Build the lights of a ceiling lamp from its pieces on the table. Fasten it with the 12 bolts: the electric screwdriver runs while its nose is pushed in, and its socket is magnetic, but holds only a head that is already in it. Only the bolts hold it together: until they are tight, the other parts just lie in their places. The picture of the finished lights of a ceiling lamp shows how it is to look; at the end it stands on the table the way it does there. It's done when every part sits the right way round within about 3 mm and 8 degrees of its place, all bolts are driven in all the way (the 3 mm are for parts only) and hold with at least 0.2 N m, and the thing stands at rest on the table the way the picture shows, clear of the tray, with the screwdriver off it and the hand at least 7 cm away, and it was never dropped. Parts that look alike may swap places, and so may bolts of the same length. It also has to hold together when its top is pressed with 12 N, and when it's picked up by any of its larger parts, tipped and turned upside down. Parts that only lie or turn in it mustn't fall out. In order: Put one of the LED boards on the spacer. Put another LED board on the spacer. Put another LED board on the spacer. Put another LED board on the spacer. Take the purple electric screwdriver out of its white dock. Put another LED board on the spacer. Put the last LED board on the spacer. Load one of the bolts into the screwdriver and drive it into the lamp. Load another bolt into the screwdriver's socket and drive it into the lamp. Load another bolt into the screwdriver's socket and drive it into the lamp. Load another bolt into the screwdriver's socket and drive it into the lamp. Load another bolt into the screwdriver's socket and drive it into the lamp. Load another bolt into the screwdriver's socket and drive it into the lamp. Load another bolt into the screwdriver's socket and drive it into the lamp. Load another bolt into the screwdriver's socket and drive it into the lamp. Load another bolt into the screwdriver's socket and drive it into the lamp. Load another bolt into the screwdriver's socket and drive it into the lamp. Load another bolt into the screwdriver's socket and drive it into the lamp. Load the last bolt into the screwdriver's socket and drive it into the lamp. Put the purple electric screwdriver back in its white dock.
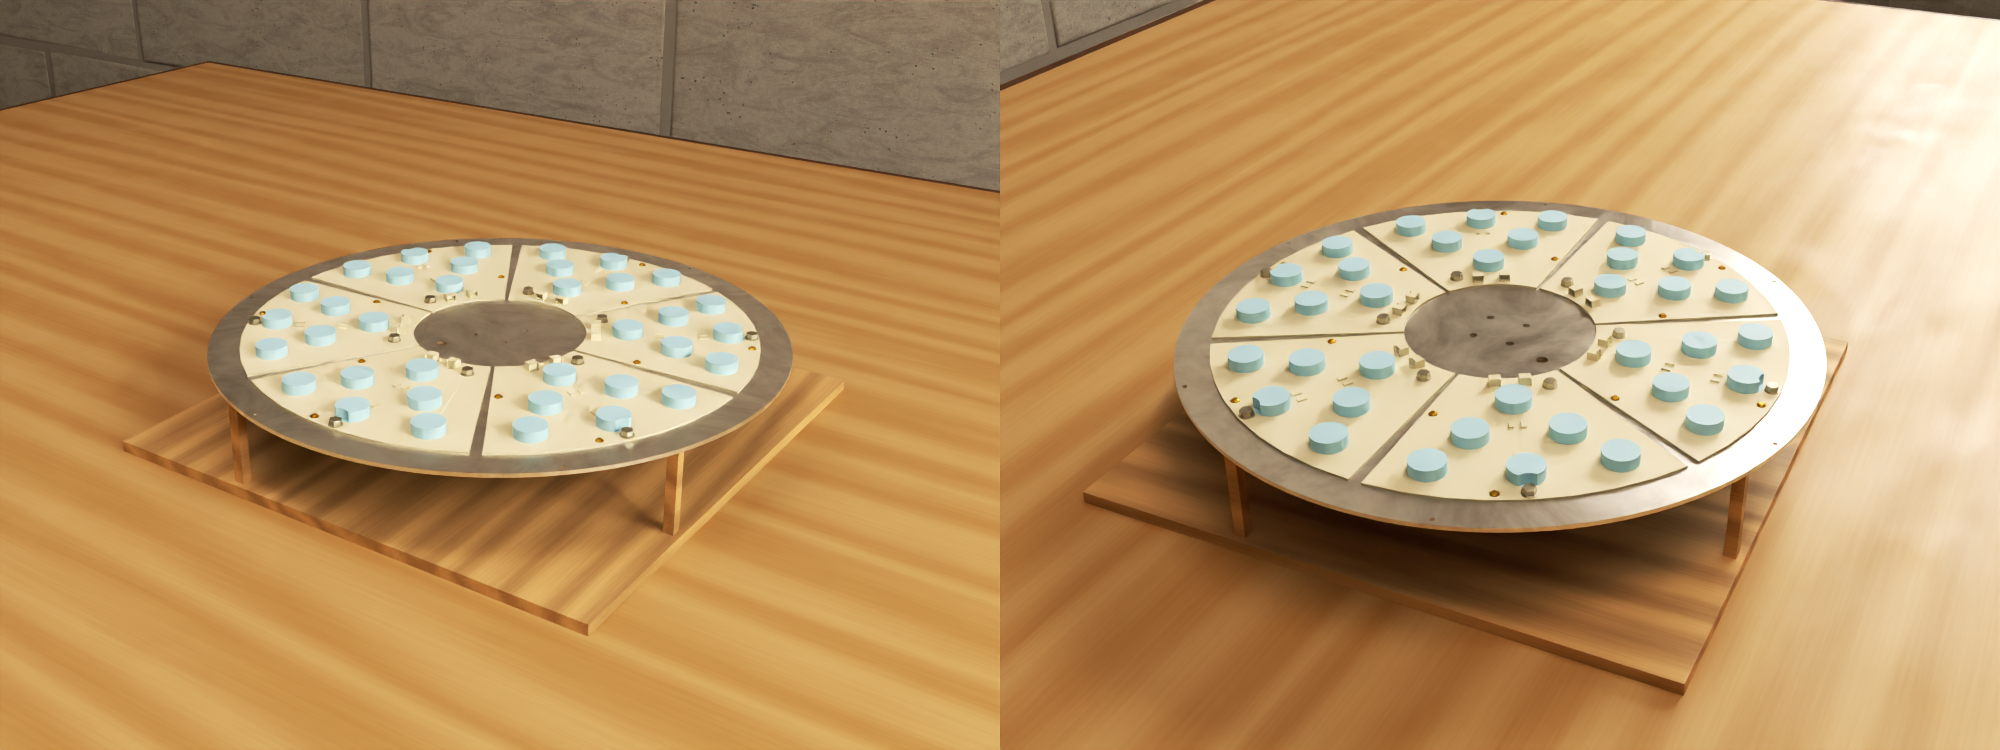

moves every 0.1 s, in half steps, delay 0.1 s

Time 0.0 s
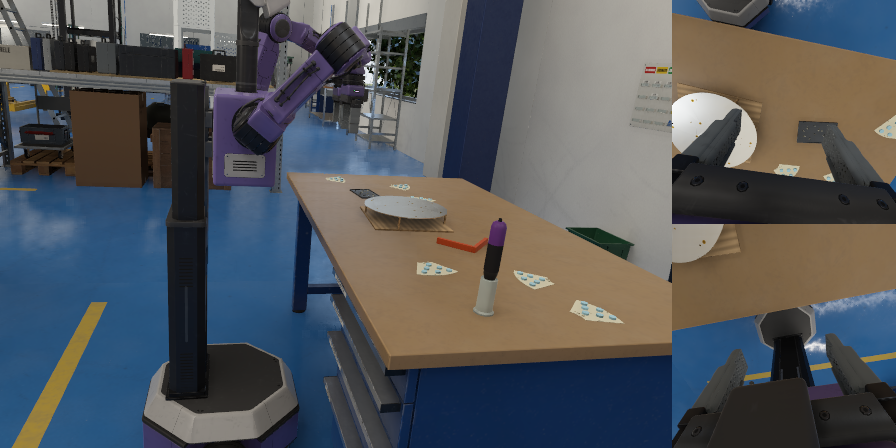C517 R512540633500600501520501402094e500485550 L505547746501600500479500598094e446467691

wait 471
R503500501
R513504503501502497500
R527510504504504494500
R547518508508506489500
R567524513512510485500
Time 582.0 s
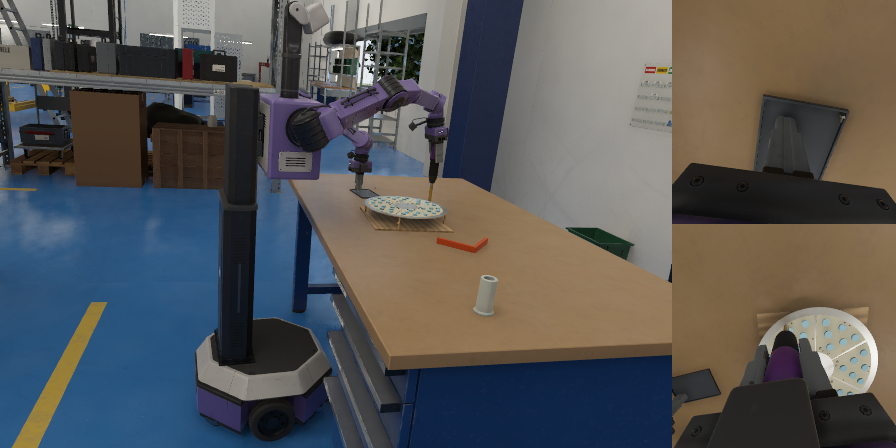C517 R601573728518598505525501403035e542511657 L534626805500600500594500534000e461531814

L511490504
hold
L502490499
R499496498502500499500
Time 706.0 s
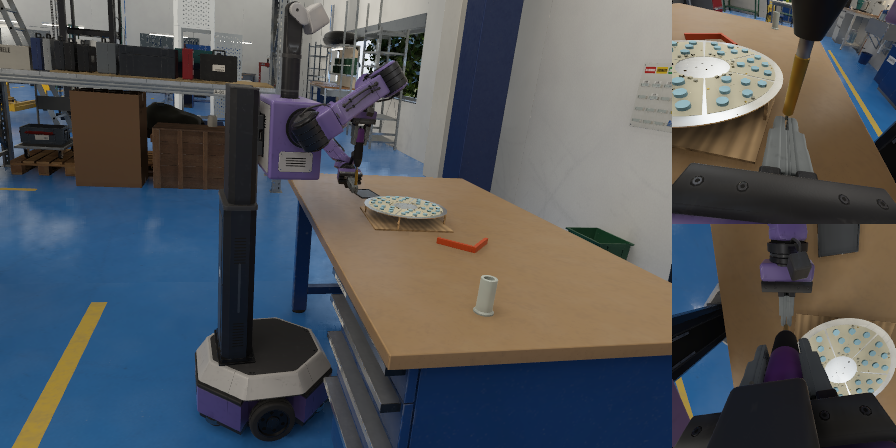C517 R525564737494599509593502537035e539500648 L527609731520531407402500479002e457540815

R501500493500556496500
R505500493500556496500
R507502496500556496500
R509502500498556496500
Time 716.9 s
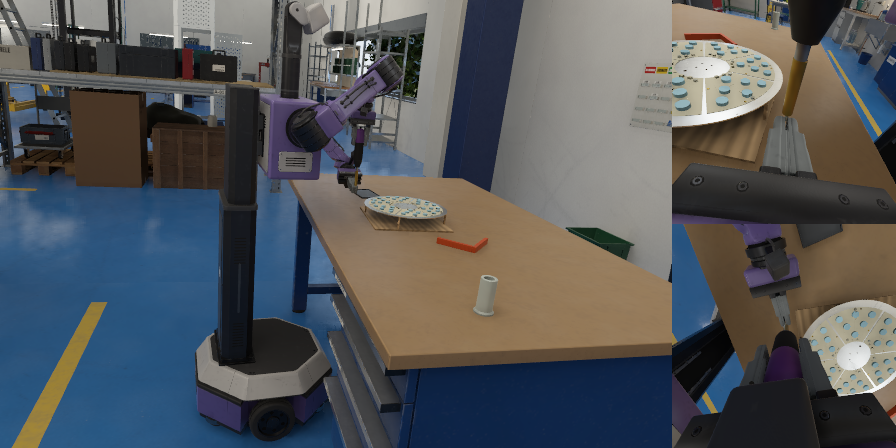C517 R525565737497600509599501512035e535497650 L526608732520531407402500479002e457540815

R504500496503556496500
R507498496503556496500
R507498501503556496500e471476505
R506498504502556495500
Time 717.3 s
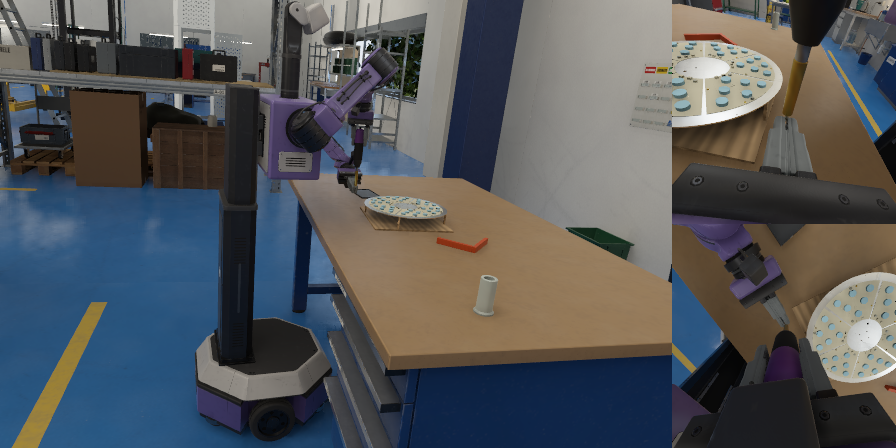C517 R526565737503600509598499480035e529491650 L526608731521530407402500479001e457540815

R504498504502556495500
R503498501502556495500
R502498499504556494500
R501498497504556494500
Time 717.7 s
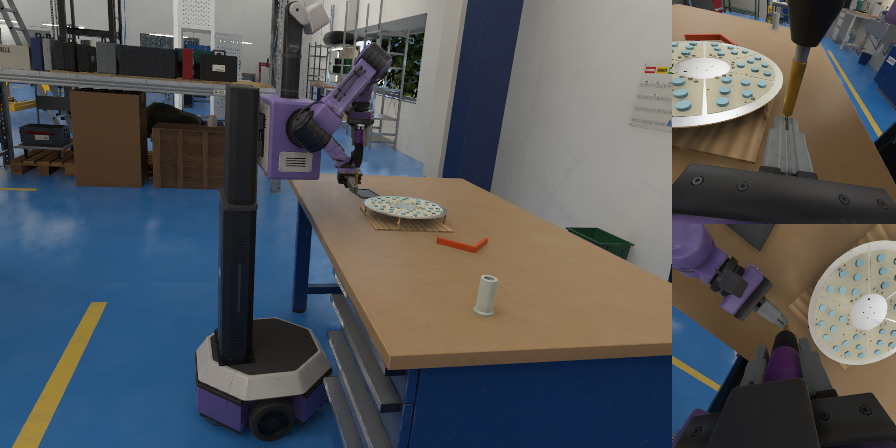C517 R527565737507599507590497456035e525488652 L526608732521530407402500479002e457540815

R501498497504556494500
R502496499504552494500e464482513
hold
R501498502504512498500
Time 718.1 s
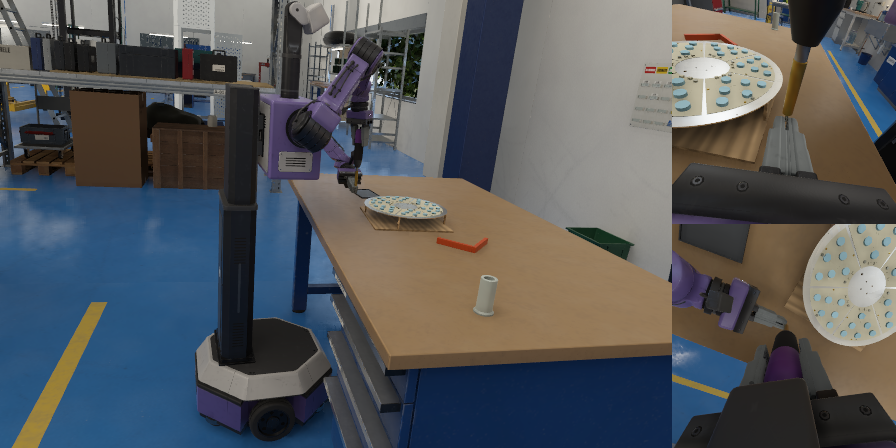C517 R527565737512599505573495432035e519485654 L526608731521530407402500479002e457540815

R501500502502498499500
hold
R500500500502494499500
hold
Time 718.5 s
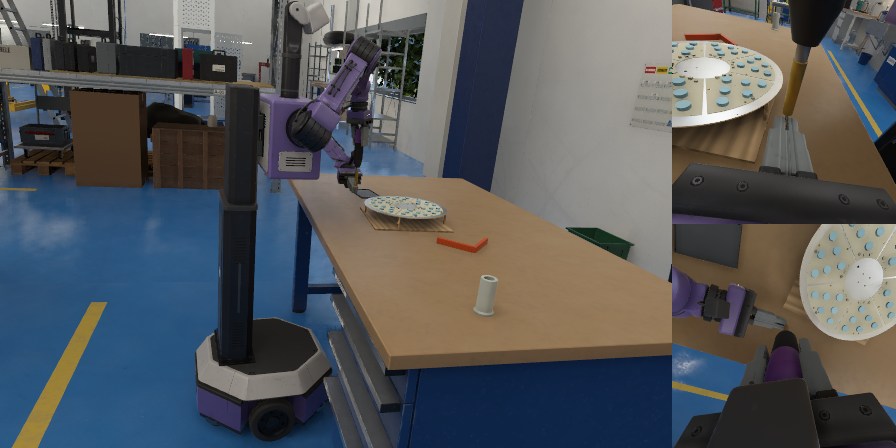C517 R528565737512599504569494428035e518485654 L526608732521530407402500478002e457540815

hold
R500500500
hold
hold
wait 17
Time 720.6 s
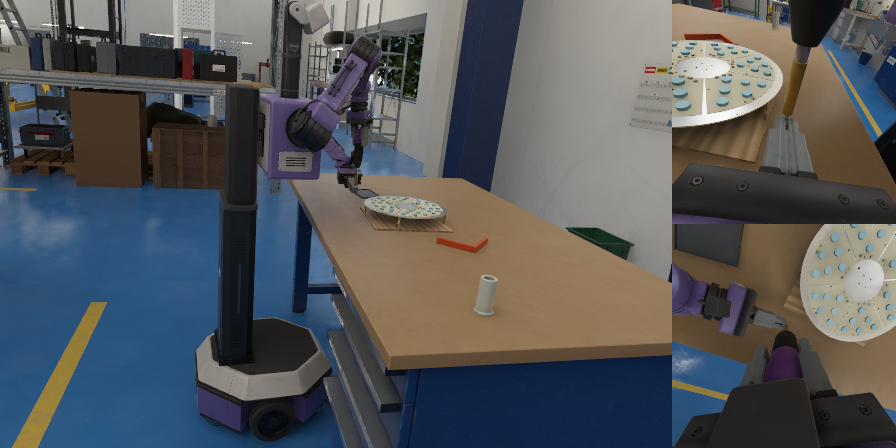C517 R527565737512599504570494429035e519485654 L526608731521531407402500479002e457540815

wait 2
R500494500
R500488500
R498478501
R498470501
R500466500 L500502500
R499468498
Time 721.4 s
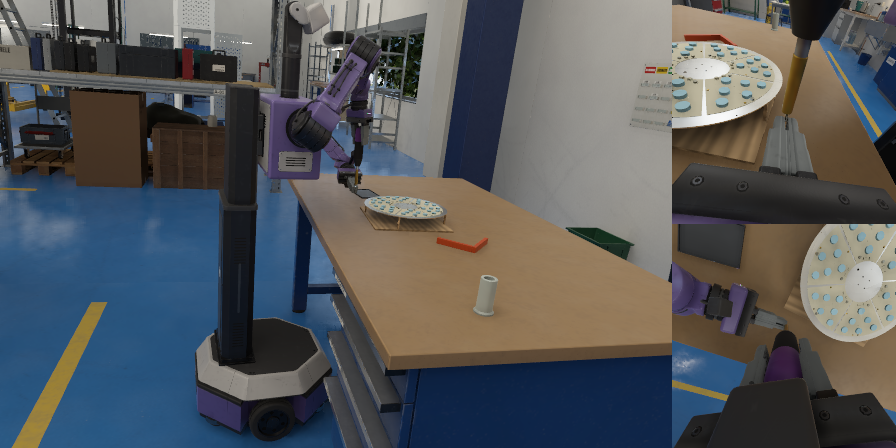C517 R527563737513599505570494429035e518484653 L526608731520530407402500479002e457540815

R502476499
hold
hold
hold
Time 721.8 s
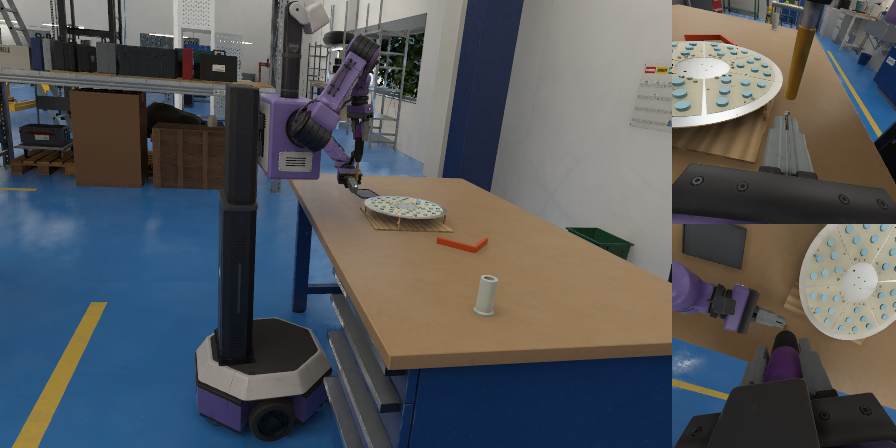C517 R528559737513599505570494429035e517483653 L526608731520530407402500479002e457540815

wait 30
R497500499500502500500
R496510497502504499500
R496518496502508499500
R496522497
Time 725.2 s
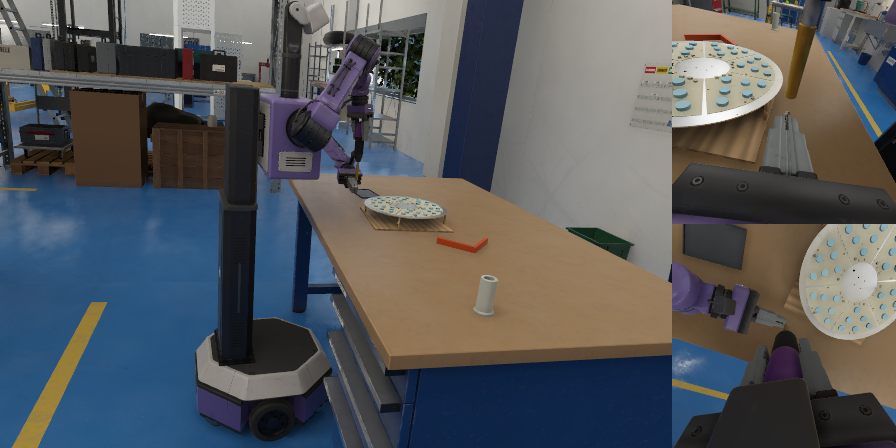C517 R527560737513599505570495429035e517483653 L526608731520530407402500479002e457540815

R496518497501506497500
R497514499
R498508501
hold
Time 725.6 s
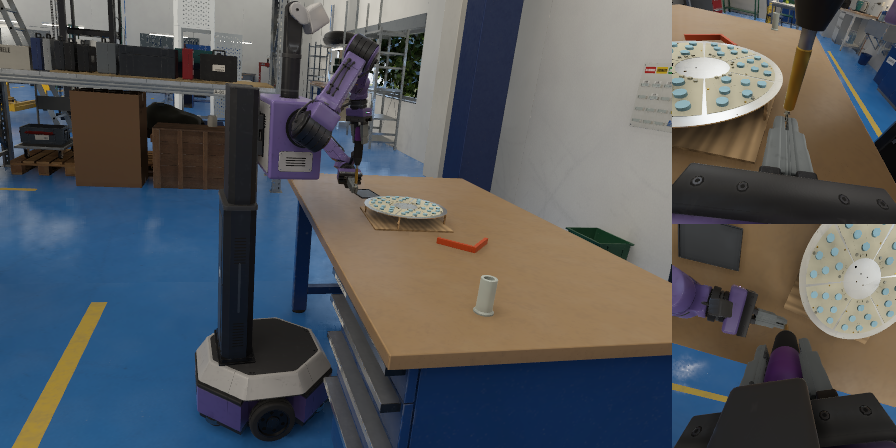C517 R527563736514599505567494426035e516483653 L526608731520530407402500479002e457540815

hold
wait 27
R499498498
R498500496
R496500497
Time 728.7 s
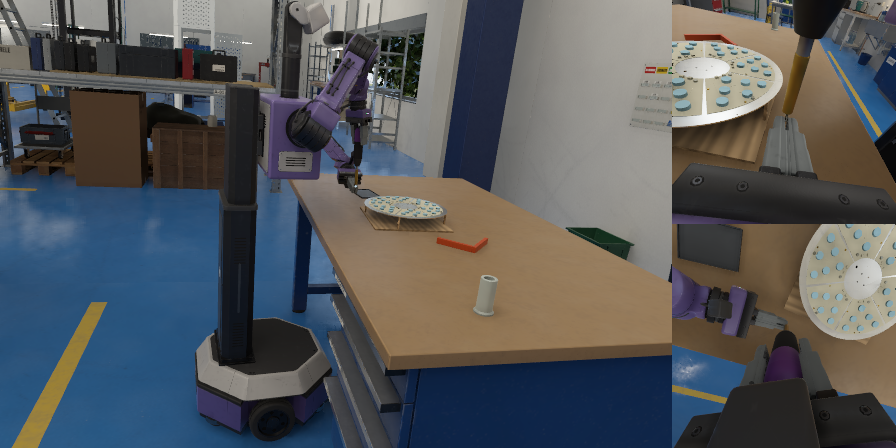C517 R527564737514599505567494426035e516483654 L526608731520530407402500479002e457540815

R497502499
R497502499
hold
R498502501501486502500e518510496
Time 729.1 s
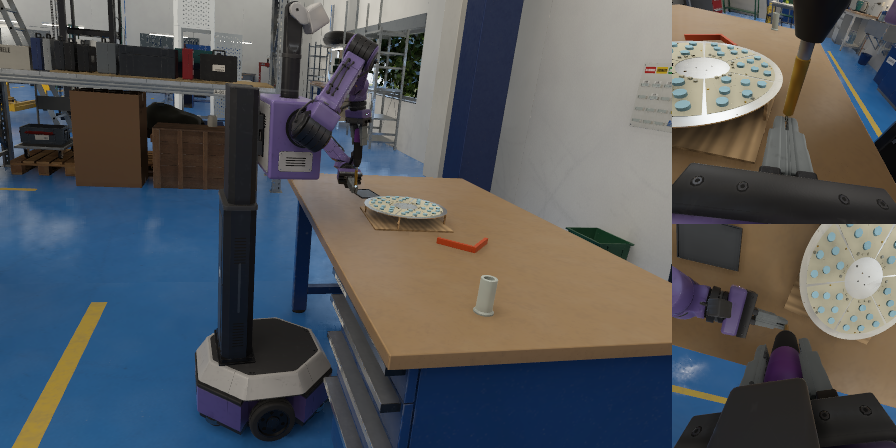C517 R527564737514599505567494426035e516483654 L526608731520530407402500479002e457540815

R499502503499470503500
R496502502500454504500
R496500500500448504500
R496500497500446504500 L499498498
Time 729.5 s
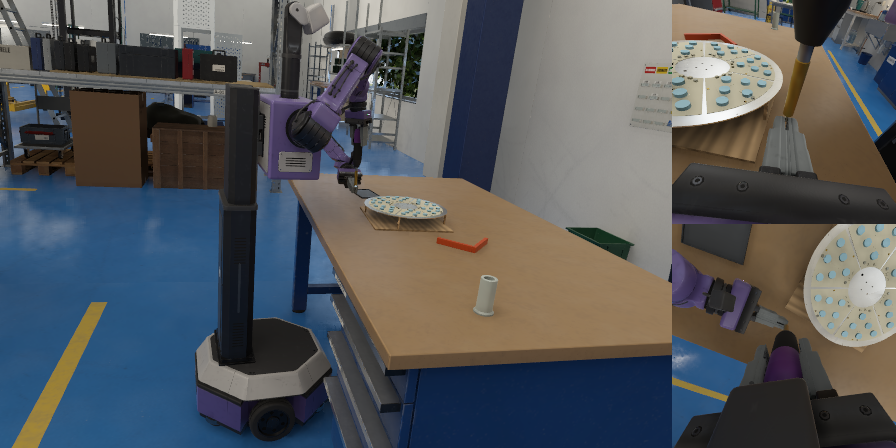C517 R526565737512599507579495439035e521485652 L526609732520530407402500479002e457541815

R496498496500444504500
R499498498498444505500e547526483
R500498500498444505500
R502498504498444505500 L500498500
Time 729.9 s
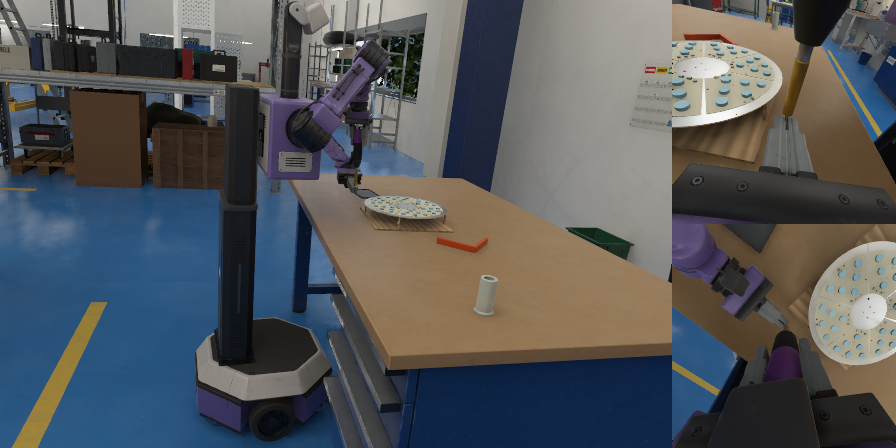C517 R526565736508599509592496461035e525487650 L526608731520530407402500479002e457541815

R500498504500444504500
R496496504500444504500
R492498502500444504500
R493498499500444504500
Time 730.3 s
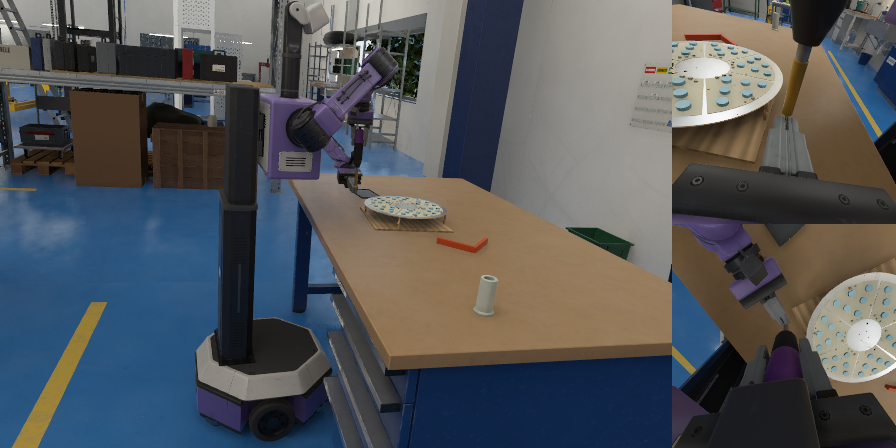C517 R525565737502599510600499493035e532493649 L526608732520530407402500479002e457540815

R495500498500444504500e535534494
R496498497501444506500
R496498497501446506500
R496498497500446504500
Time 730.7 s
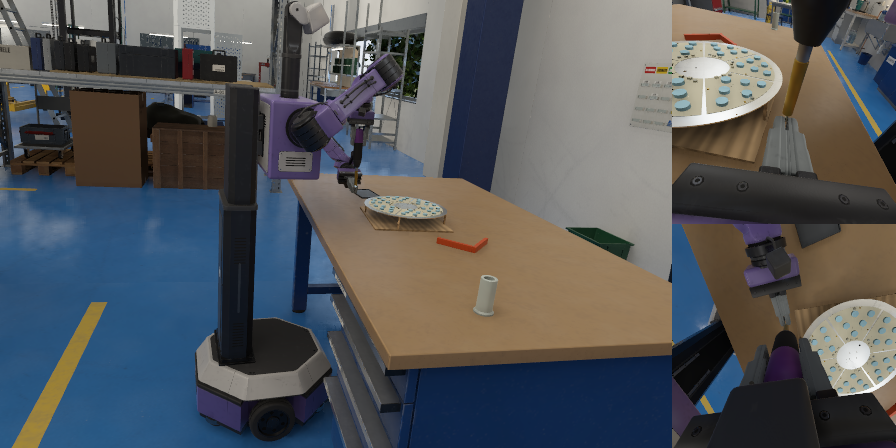C517 R524565737497600509597501523035e537498649 L526608732520530407402500479002e457540815

R496498497500448504500
R497498499
R498500501501486502500
R500500500501502502500
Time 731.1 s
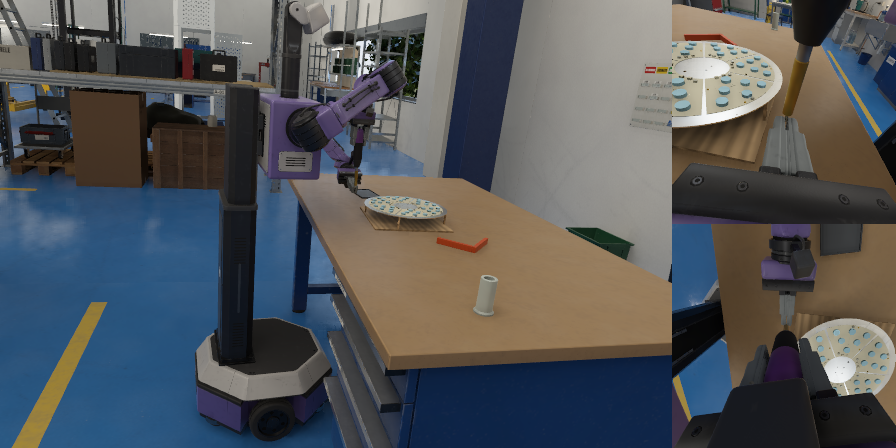C517 R524565736494599508591502542035e539500649 L526608732520530407402500479002e457540815

R500500500500508500500
hold
R497500499
hold
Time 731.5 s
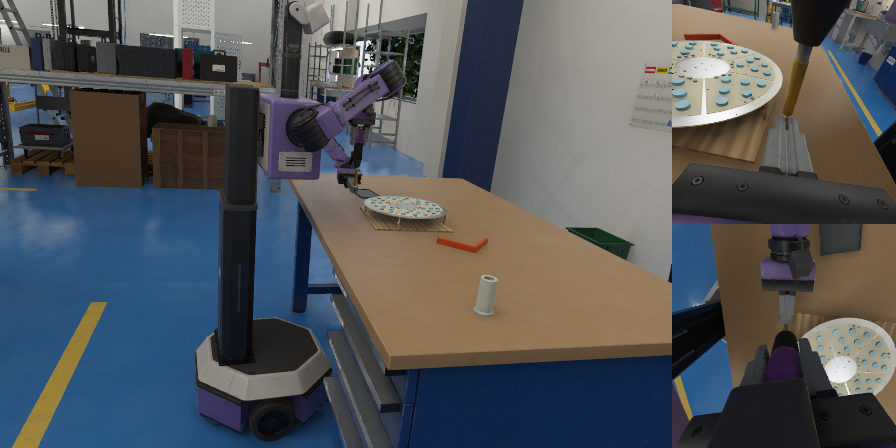C517 R524565736494599508592502540035e539500649 L526608731520530407402500479002e457540815

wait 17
R500498500
R498496501
hold
R499498503
R499500503503506501500e504506498
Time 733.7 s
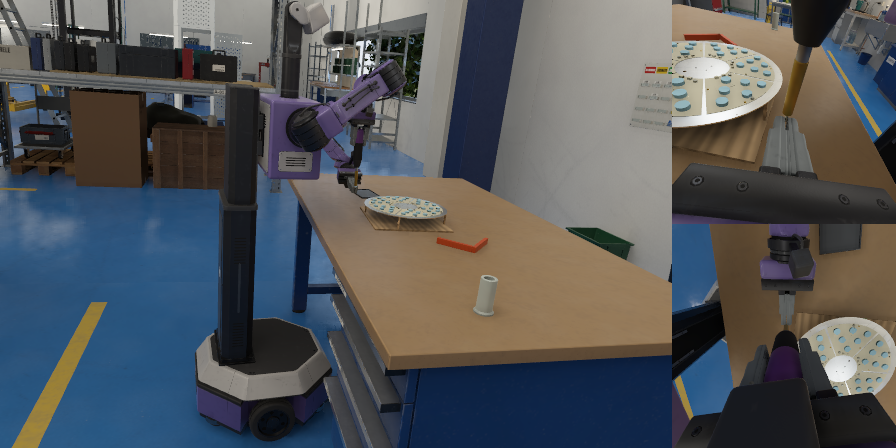C517 R524565736494600508592502540035e538500649 L526608731520530407402500479002e457540815

R498502501502522499500
R500502500504536498500
R502502499503548496500
R504500500503554496500
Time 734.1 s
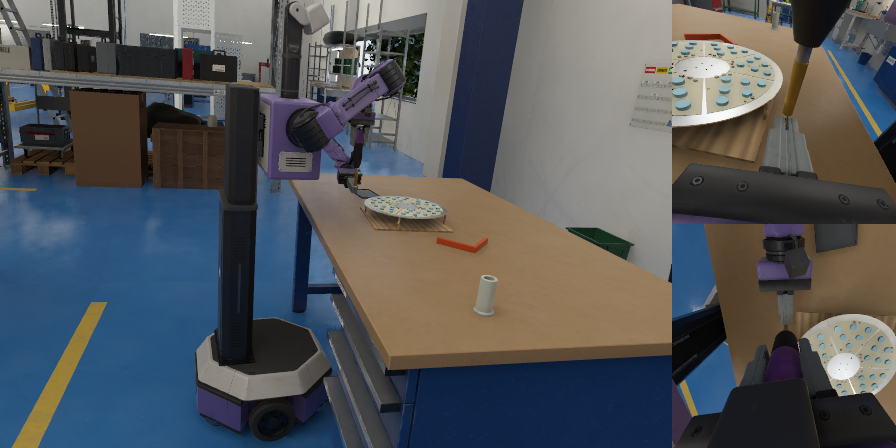C517 R524565737496600508595501532035e538499649 L526609732520530407402500479002e457541815

R506500504503556496500e479474502
R507498505503556496500
R504498507504556496500
R500500504504556496500
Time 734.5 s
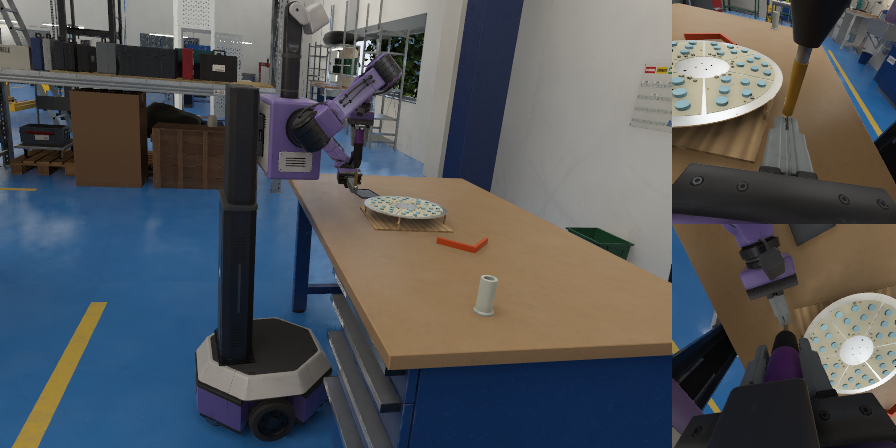C517 R525565737500600509600499501035e533494650 L526608732521531407402500479002e457540815

R498498501504556494500
R496498497506556495500
R500498496504556496500
R504500496504556496500e470476502
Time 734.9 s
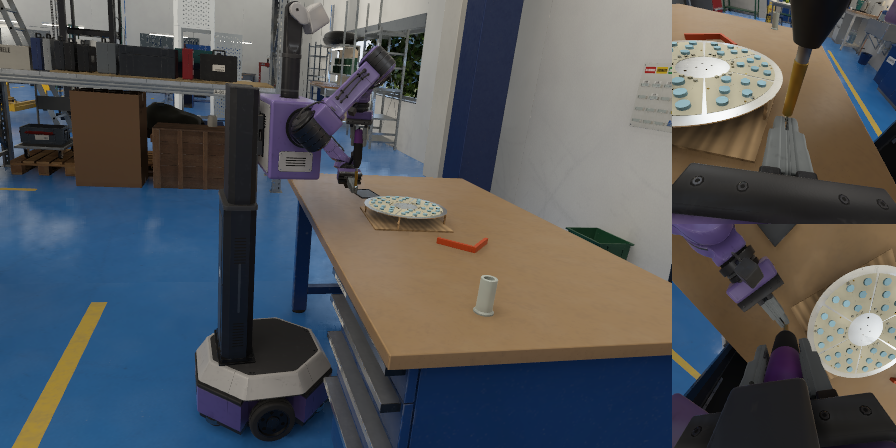C517 R525565737506599508597496476035e528490651 L526608732520530407402500479002e457540815

R505500497504556496500
R504500500504556496500
R504500500504556496500
R503500501504554494500
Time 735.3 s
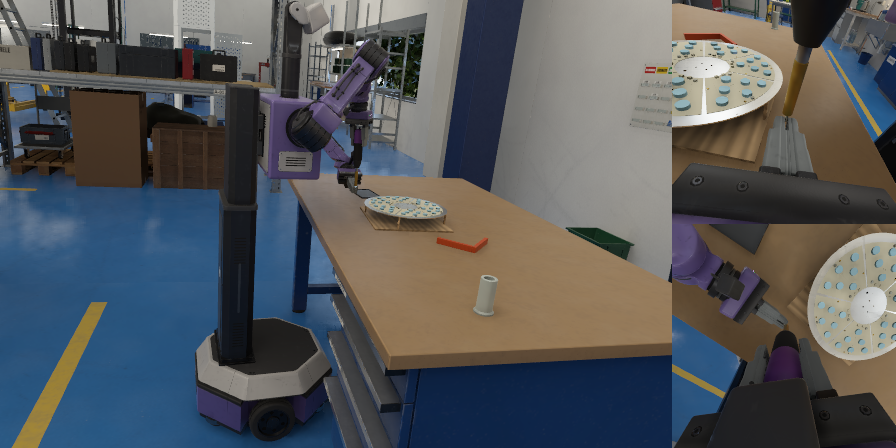C517 R526565737510599507586495449035e523487652 L526608732520531407402500479002e457540815

R503498501504556494500
R501500502504546494500
R503500501503526496500
R501500502504506498500
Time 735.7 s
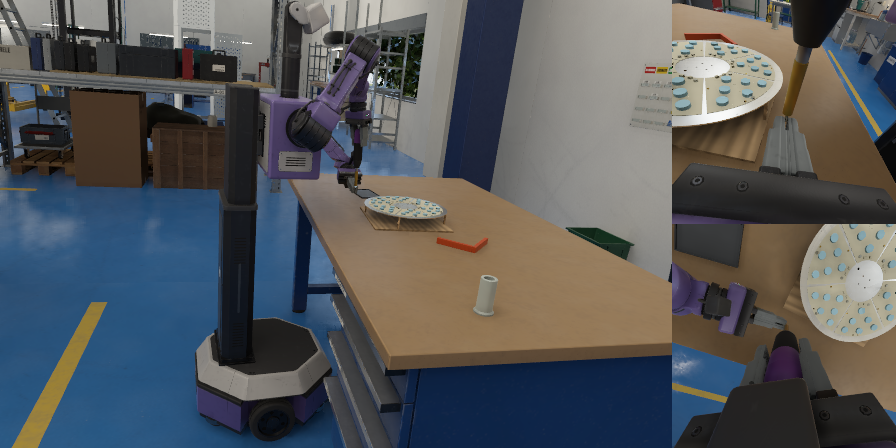C517 R527565737514599504568493427035e517484655 L526608732521531407402500478002e457540815

R501500502503494501500
hold
R500502500
hold
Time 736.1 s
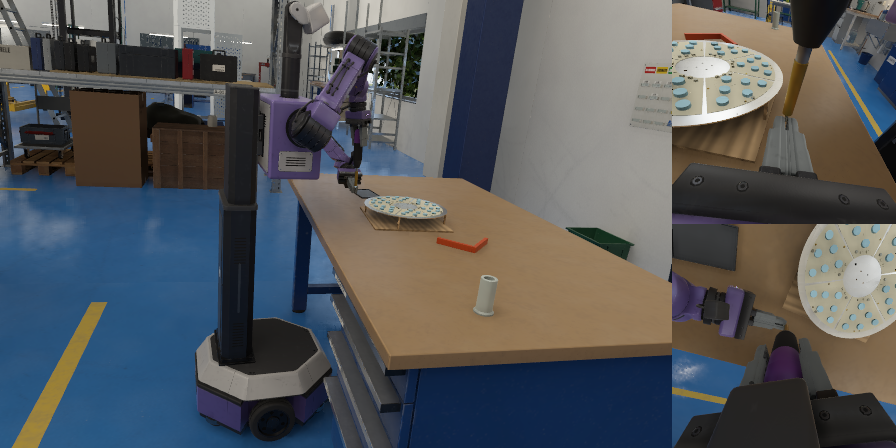C517 R527565737514599503566493425035e516484655 L526609732521531407402500478002e457540815

hold
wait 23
R499498503
R499494503
R500494504
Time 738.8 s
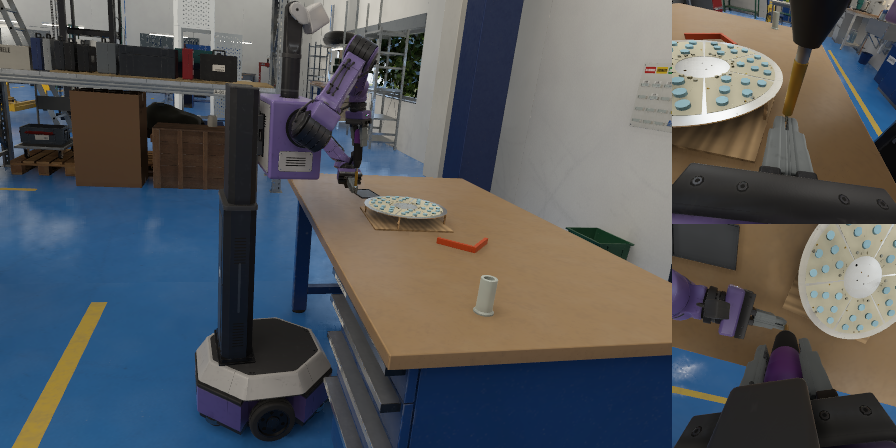C517 R527565737514599503567493426035e516484655 L526608732520531407402500479002e457540815

hold
R500498504504486500500e518508491
R502502504504470503500
R501502506504456503500
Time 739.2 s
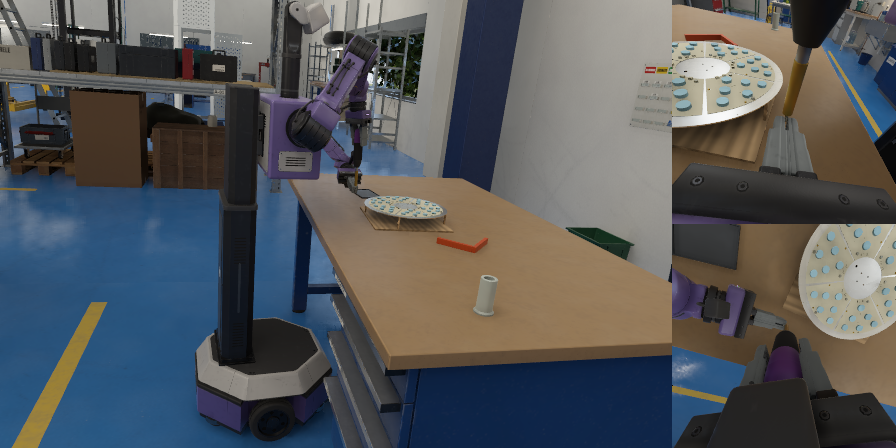C517 R527565737514599503569493428035e516484655 L526608732521530407402500478002e457540815

R499502507503448505500
R496500506503446505500
R493500504504444504500
R492500502504444504500
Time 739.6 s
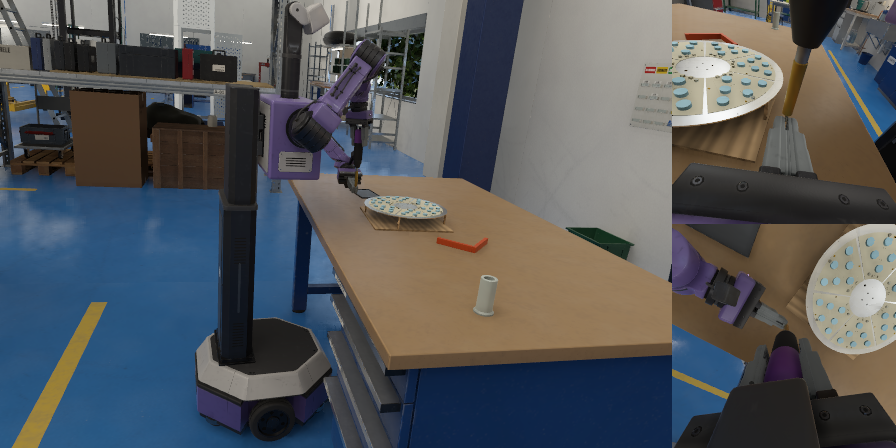C517 R526565738510599505585494447035e522487654 L526608732521531407402500478002e457540815

R495500498505442506500
R496500497504442507500e550530479
R499500498504442507500
R501500502502444508500
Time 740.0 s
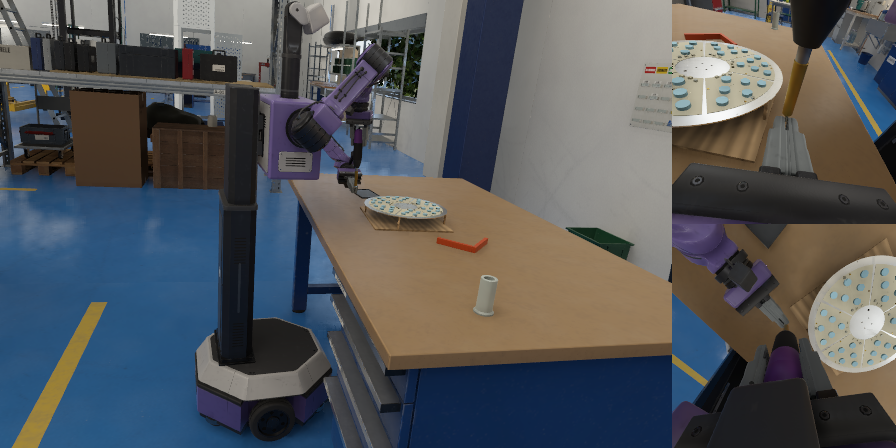C517 R525565737506599508597496474035e527490651 L526608732520531407402500479002e457540815

R500500504502444508500
R498500505501444506500
R496500504503444505500
R495500503503444505500
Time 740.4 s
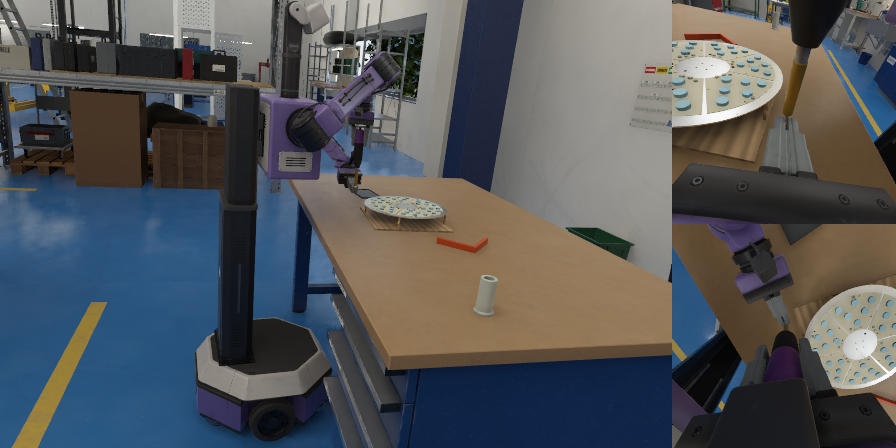C517 R525565737500600508600500503035e533495650 L526608732521531407402500479002e457540815

R494500501503444505500e533536495
R496500500504444507500
R496500500504446507500
hold
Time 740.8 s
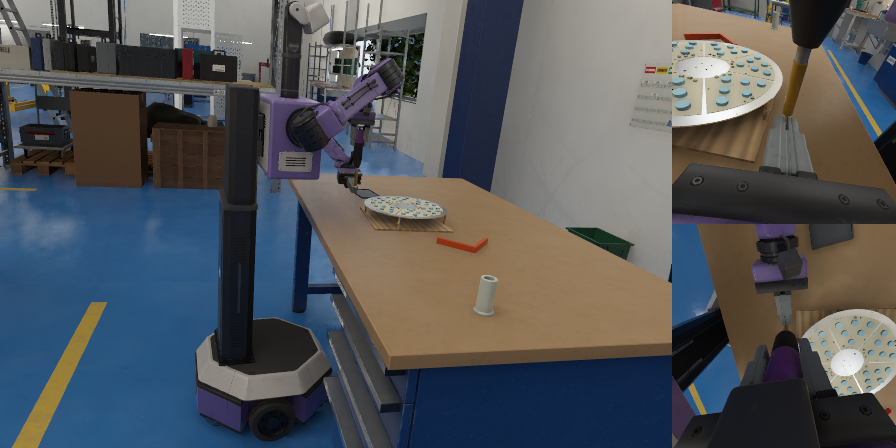C517 R524565737494600506593503535035e538501651 L526608732520531407402500479002e457540815

R497500499504486503500
R496500502504502500500
hold
R496500502503506501500
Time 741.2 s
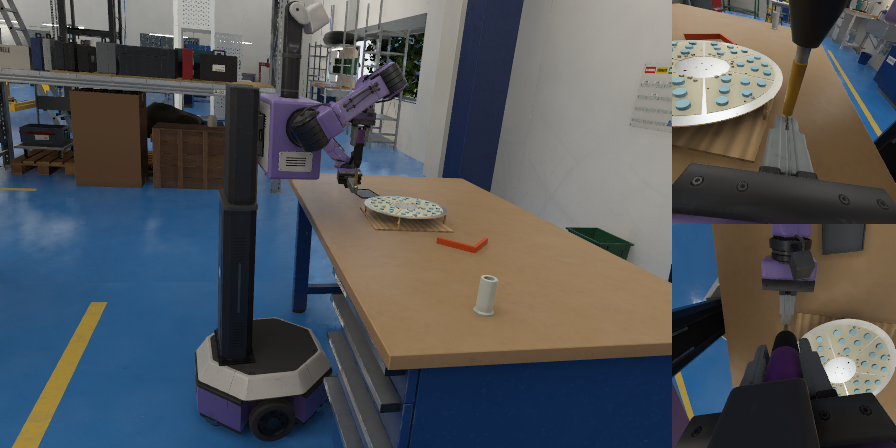C517 R524565737493600506591504541035e539501651 L526608732520531407402500479002e457540815

hold
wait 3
R498500501
hold
hold
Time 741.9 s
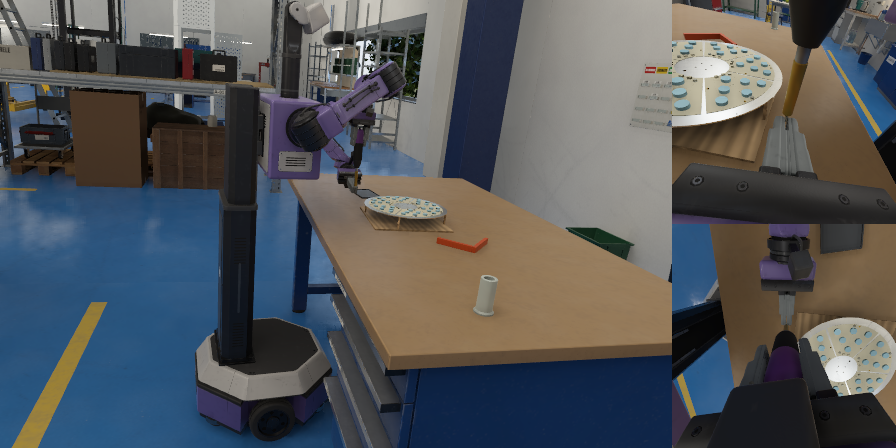C517 R524565737493600506592504540035e539501651 L526609732520531407402500479002e457540815

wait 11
R498498501
R498492501
R498484501
R498474501
R497468499
R499468498
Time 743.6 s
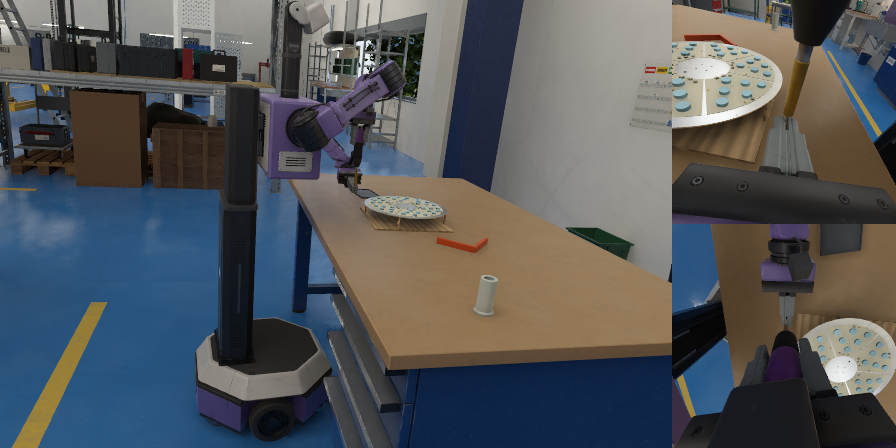C517 R524564737493599507592504540035e539501650 L526608731520530407402500479002e457540815

R497472499
hold
hold
hold
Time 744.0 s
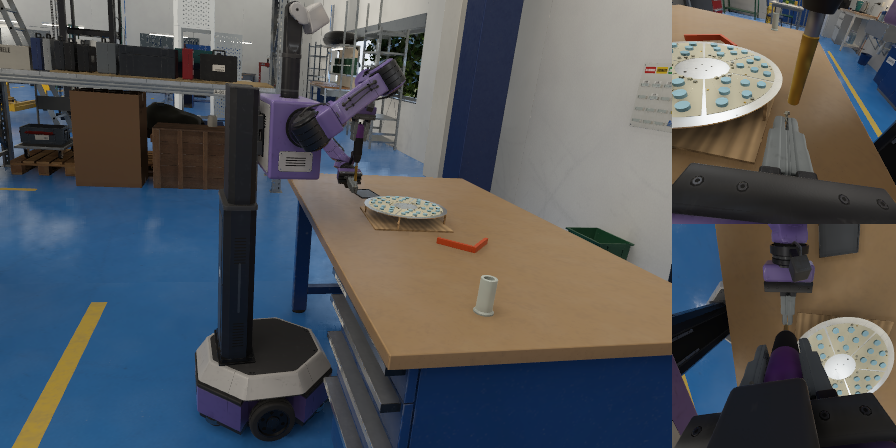C517 R524560737493599508592504540035e537499650 L526608731520530407402500479002e457540815

hold
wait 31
L502502504503498501500
L506504517507494501500
L513508538515488504500
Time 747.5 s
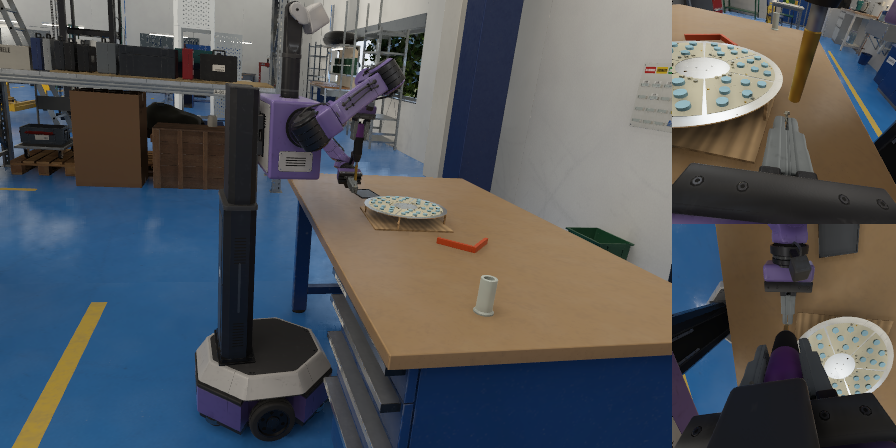C517 R524560737493599507592504540035e537499650 L526608732521531407402500478002e457540815

R499496498 L524512571527478509500
L534514604539468512500e436482503
Re504504498 L544516632549458518500
L549518650555454521500e445466498
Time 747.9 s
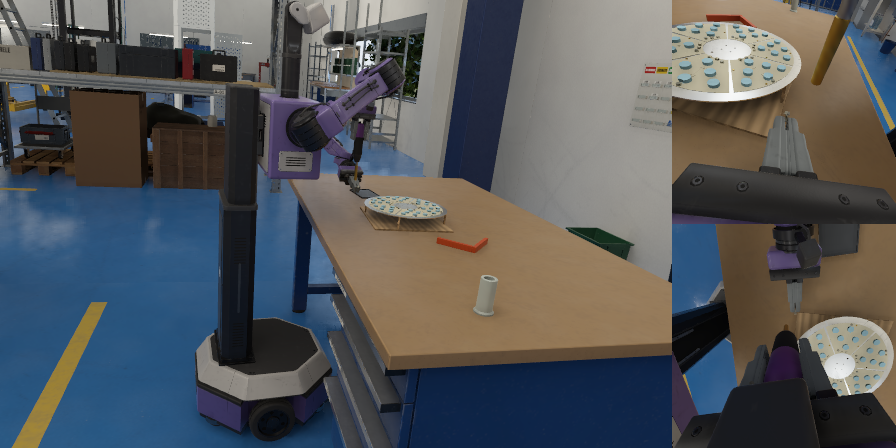C517 R524560737493599508592504539035e538499650 L531611745531547417406500465002e449538816

L551518660556450528500
L550516667556448532500
L547516669556446537500
L544514673556446539500
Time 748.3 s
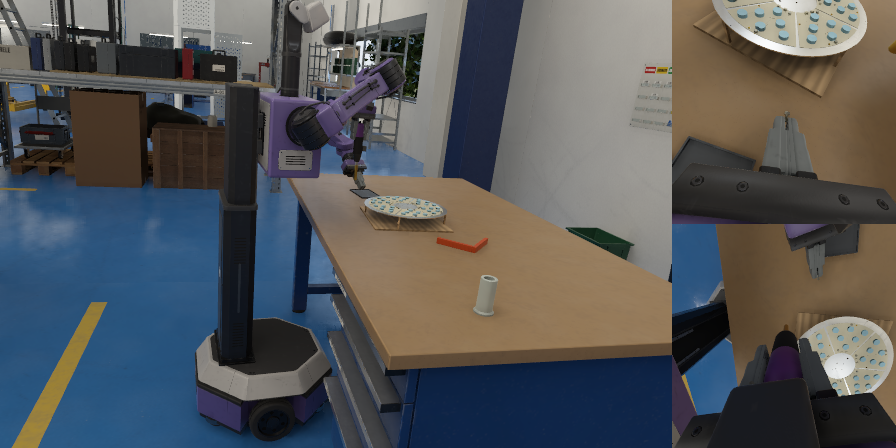C517 R524560737493599507592504539035e538499650 L537614766539569439416499446002e445532815

L543512675553446543500
L543510675550446546500
L543508671547448550500e639408424
L541506665542448553500
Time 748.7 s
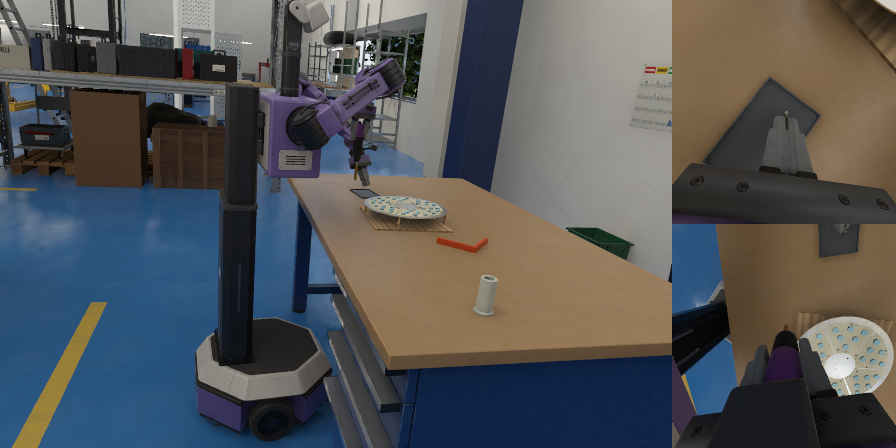C517 R524560737493599507592504539035e538499650 L543616792533589470434499425002e458514810

L539506662539448556500
R500496500 L536506656535450556500
L533518642529454553500
L529530615522462545500e613578461
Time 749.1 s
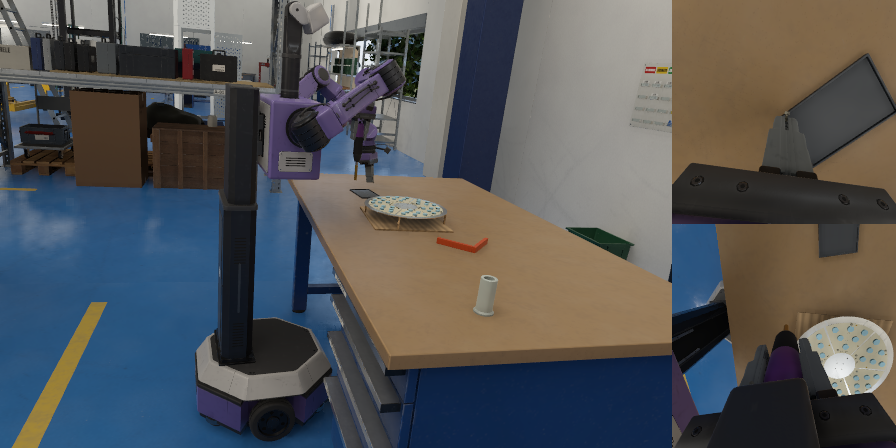C517 R524559737493599508592504539035e538500650 L549618819507600496460499408002e484509797

L522540574515474530500
L513544540
L505536515
L502528504
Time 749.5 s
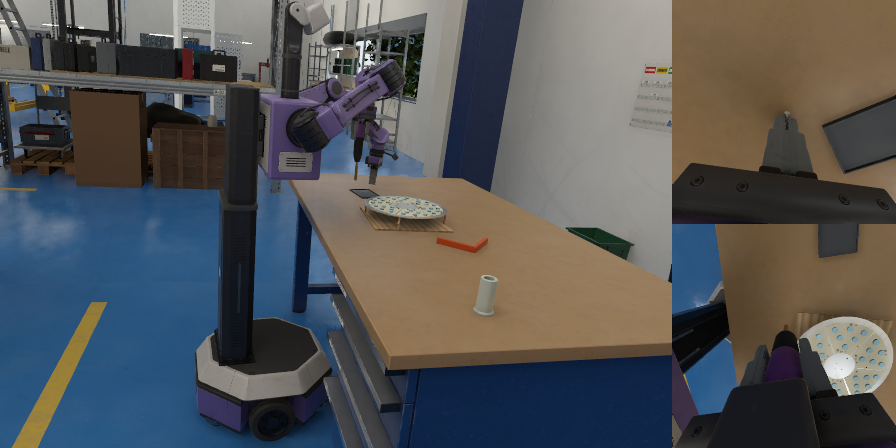C517 R524560737493599507592504539035e538500650 L551624829494600502470500405002e494520795

L500520500
L500518500
hold
hold
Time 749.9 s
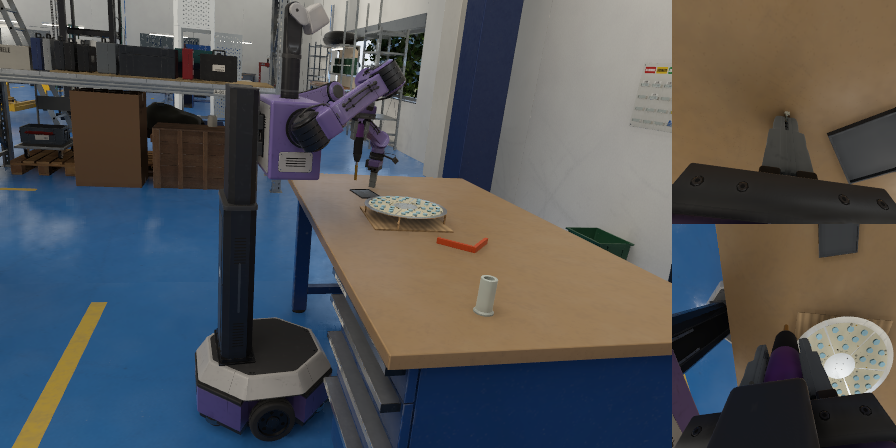C517 R524560737493599508592504539035e538500650 L551627829494600502470500405002e495521794

hold
hold
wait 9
L498504501500500500515
L498506501500500500509
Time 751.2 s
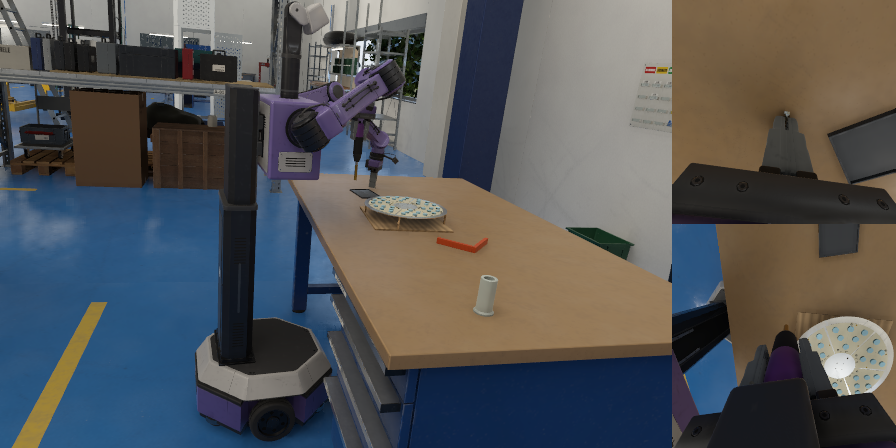C517 R524559737493599508592504539035e538500650 L551627829494600502470500404015e495522794

L498504501
hold
hold
hold
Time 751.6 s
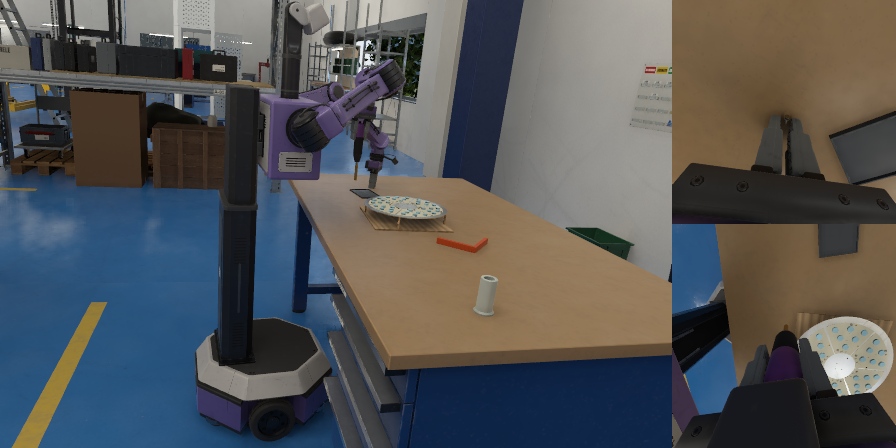C517 R524560737493599507592504539035e538500650 L551628829494600502470500404011e495522795

L500496500
L500492500
L500486500500500500503
L500484500
L502486499500500500494
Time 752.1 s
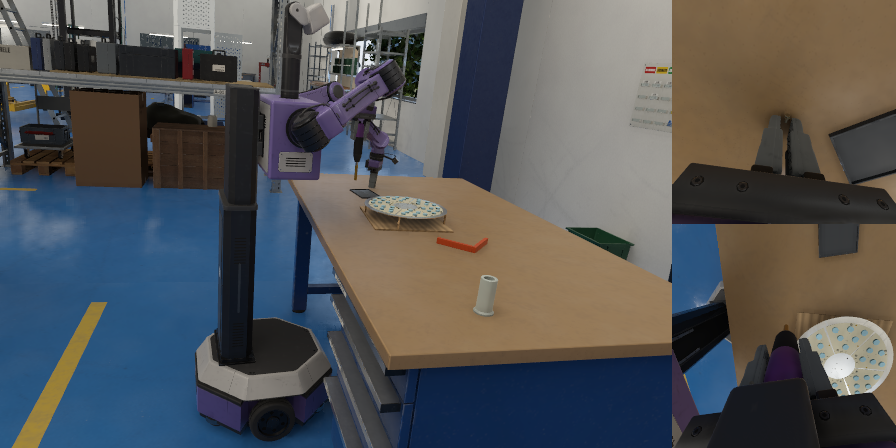C517 R524560737493599507592504539035e538500650 L551627830494600502470500404014e495521795

hold
hold
hold
hold
